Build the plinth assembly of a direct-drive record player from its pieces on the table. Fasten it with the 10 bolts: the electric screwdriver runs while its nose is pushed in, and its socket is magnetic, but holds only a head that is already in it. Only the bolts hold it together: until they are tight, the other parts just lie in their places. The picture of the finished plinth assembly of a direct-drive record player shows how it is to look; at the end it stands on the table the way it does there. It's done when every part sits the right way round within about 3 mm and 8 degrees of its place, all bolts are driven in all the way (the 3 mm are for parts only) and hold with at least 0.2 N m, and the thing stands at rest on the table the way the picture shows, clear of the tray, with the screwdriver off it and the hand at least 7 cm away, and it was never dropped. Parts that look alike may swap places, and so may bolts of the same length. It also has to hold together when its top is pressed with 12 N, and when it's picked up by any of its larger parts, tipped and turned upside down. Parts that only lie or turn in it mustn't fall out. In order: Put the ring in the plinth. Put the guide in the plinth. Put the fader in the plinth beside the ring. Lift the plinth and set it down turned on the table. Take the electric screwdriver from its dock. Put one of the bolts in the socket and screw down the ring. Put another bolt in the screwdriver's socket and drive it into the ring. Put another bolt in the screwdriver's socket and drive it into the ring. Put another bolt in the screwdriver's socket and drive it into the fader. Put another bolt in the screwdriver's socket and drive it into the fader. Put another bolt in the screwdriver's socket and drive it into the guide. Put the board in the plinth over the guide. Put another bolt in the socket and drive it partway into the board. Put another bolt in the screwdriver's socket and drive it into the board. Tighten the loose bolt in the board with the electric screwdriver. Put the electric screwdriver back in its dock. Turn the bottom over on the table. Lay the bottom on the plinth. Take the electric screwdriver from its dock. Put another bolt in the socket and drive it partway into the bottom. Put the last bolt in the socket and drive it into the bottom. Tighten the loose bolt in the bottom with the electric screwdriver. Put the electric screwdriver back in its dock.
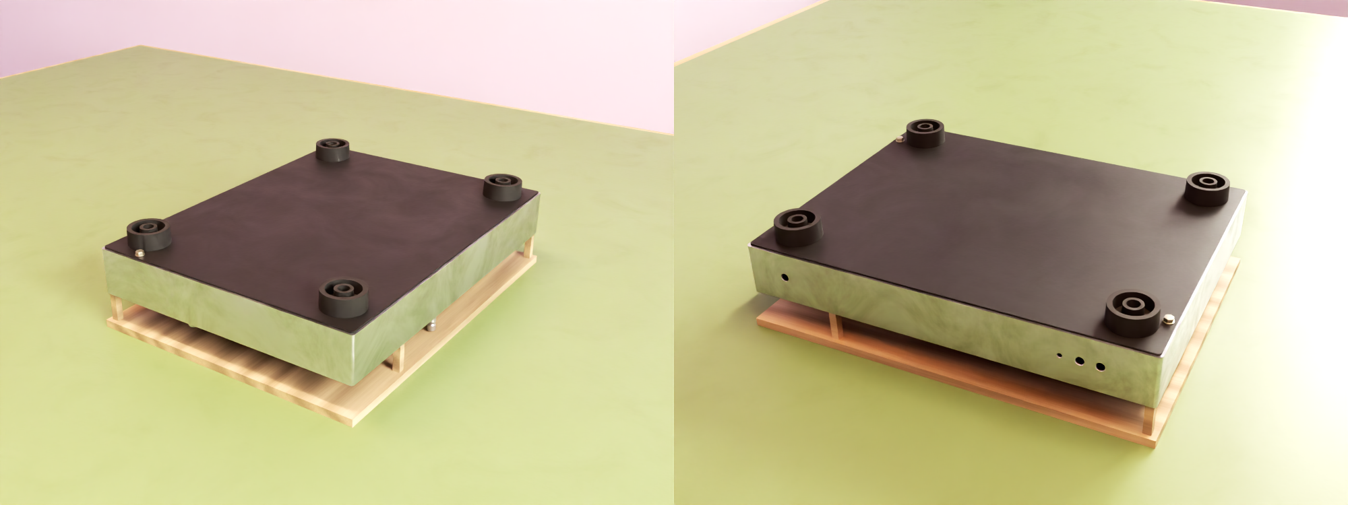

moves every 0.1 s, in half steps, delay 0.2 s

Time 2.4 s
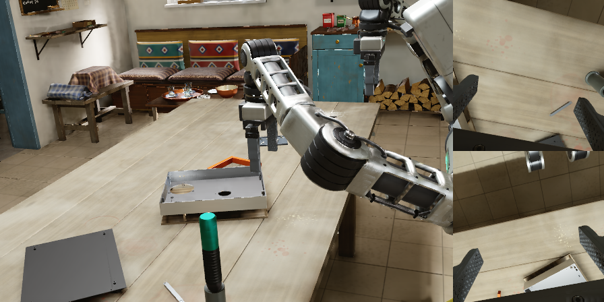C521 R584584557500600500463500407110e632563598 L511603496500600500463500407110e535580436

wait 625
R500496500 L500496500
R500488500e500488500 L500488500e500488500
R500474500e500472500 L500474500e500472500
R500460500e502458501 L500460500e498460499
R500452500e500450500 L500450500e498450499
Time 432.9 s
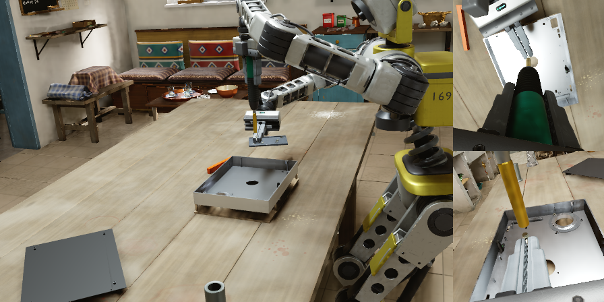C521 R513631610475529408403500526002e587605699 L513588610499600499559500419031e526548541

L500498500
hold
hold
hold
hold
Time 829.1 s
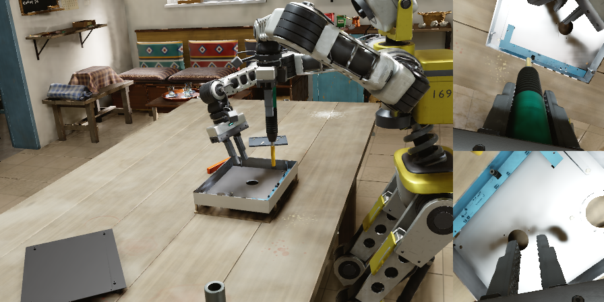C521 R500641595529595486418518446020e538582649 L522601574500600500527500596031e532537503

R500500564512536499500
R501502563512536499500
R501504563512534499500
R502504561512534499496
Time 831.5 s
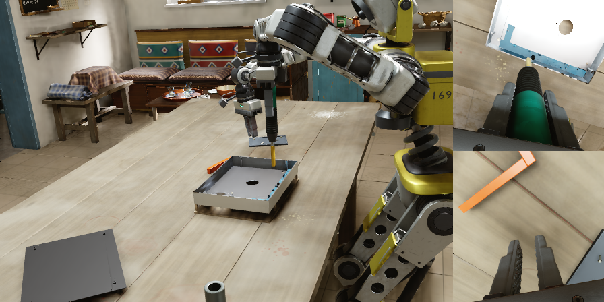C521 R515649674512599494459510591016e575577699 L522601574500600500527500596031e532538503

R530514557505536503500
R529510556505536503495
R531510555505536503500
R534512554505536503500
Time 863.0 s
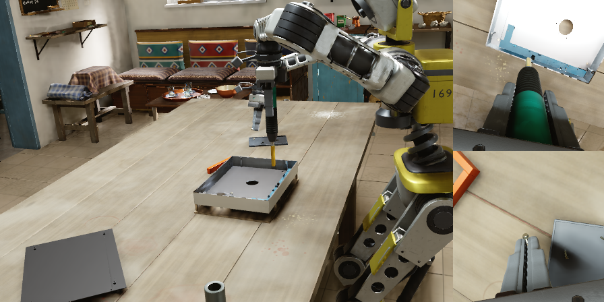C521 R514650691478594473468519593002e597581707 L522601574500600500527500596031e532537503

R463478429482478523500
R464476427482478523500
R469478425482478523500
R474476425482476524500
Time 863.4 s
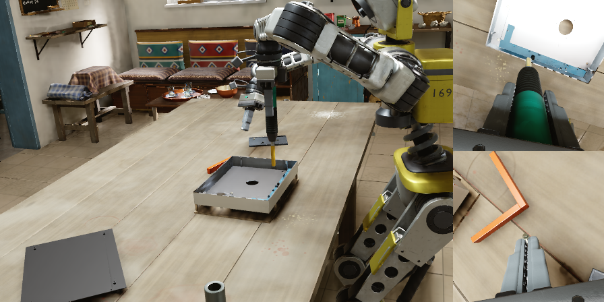C521 R504644674467583454447524581002e592583706 L522601574500600500527500596031e532537503

R480476426482476524500
R484480423482478524500
R489482421482478523500
R492484421482478523500
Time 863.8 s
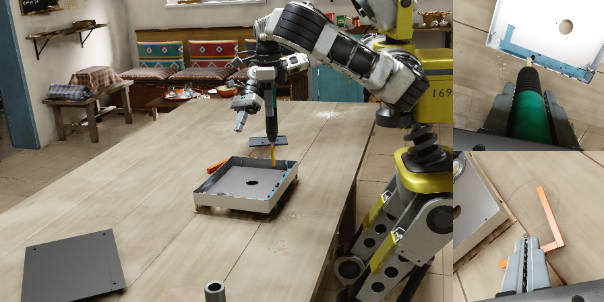C521 R498638658463569438429523567002e588587704 L522601574500600500527500596031e532537503

R494484420482478523500
R501488416482476523500
R506490414482476524500e480526486
R511490412482478524500
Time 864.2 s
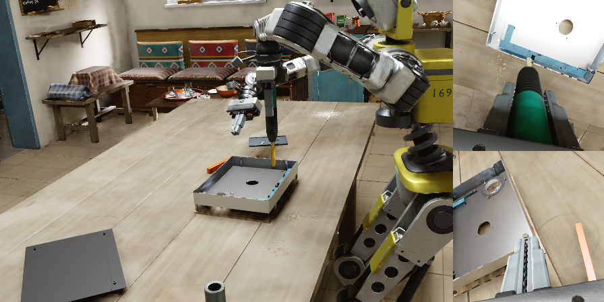C521 R497635640464554423416517551002e584593701 L522601574500600500527500596031e532537503

R516488412484478523500
R518490417485480522500
R514492429485482517500
R510494452489488513500
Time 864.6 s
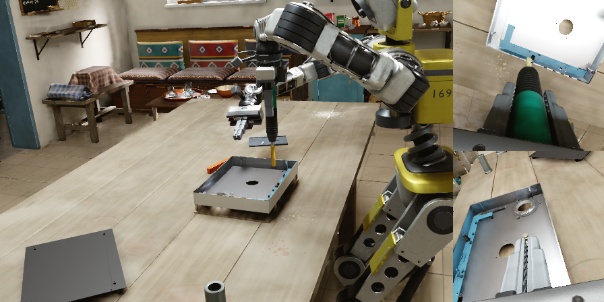C521 R499633621470537412406506534002e580599698 L522601574500600500527500596031e532537503

R506496474495492506500
R503498488498496504500
R501500498
hold
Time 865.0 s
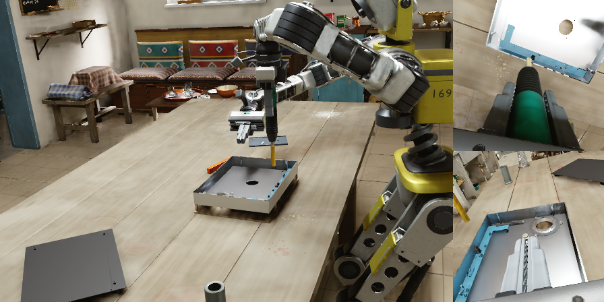C521 R501632612475529408403501526002e578603695 L522601574500600500527500596031e532537503

hold
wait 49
L497492505
L490482517
L483470532
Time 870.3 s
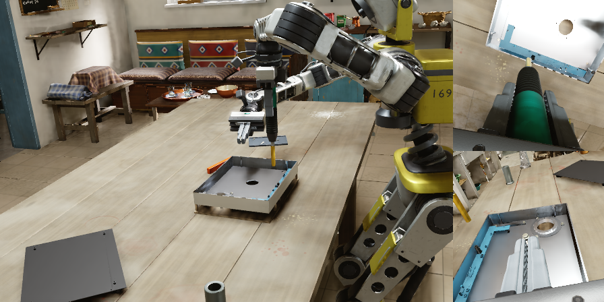C521 R501632612475529408403500526002e578603695 L522601574500600500527500596031e532537504

L476458546
R500500500 L468452558
L465452563
L463458567
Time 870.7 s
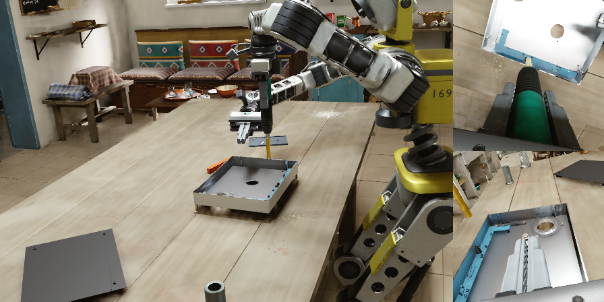C521 R501632612475529408403500526002e578603695 L518593582500600499527501596031e531535513

L459466571
L457478575
L455488574
L461496568
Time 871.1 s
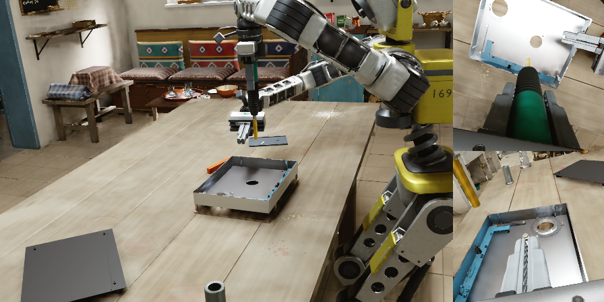C521 R501632612475529408403500526002e578603695 L509585597500600499527501596031e530535531

L469502551
L479508534
L488514516
L495518506
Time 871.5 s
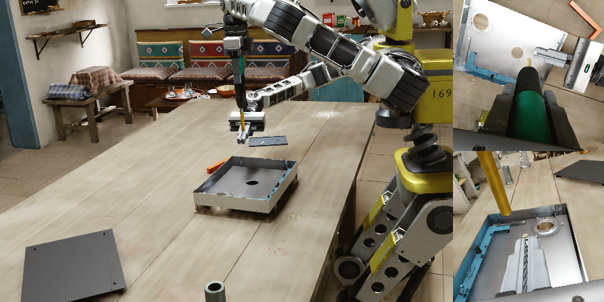C521 R501632612475529408403500526002e578603695 L502585610500600499527500596031e531540546

L499514502
L502508501
hold
R500498500
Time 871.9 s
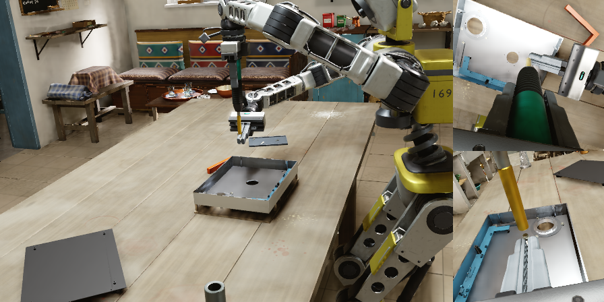C521 R501632612475529408403500526002e578603695 L501589612500600500527500596031e530541547

hold
L500498500
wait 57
L500500500
L502504501
L502504501
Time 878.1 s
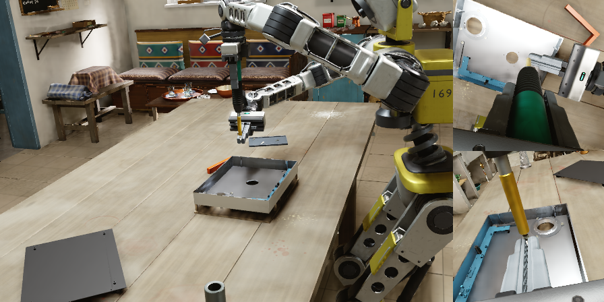C521 R501632612475529408403500526002e578603695 L501589612500600500527500596031e530541547

L500502500
hold
L500500500500504500500
L500502500500516500500
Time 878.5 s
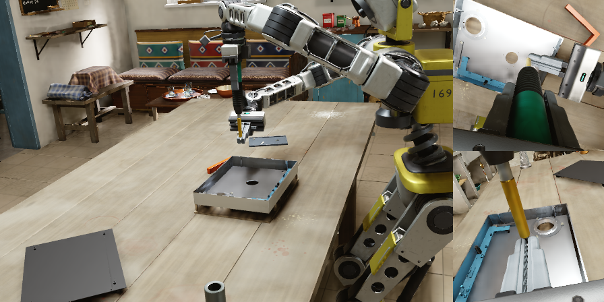C521 R501632612475529408403500526002e578603695 L501590612500600500527500596031e530542546

L500502500500530500500
L500500500500538500500
L500498500500540500500
L502500501500538500500
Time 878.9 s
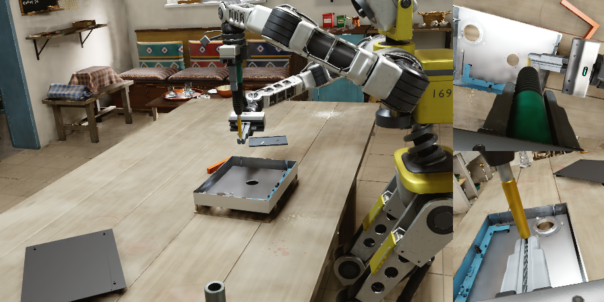C521 R501632612475529408403500526002e578603695 L501591612500600500542500591031e529542546

L502500501500538500500
L502500501500538500500
L503500499502538501500
L501498498502538501500
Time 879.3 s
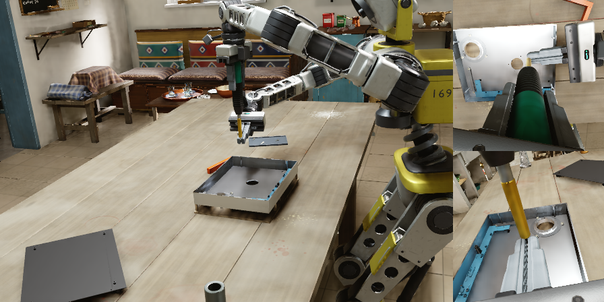C521 R501632612475529408403500526002e578603695 L501591612500600499569501572031e529544546

L500498500501538498500
L499498502501538498500
L502498501500540500500
L502498501500540500500
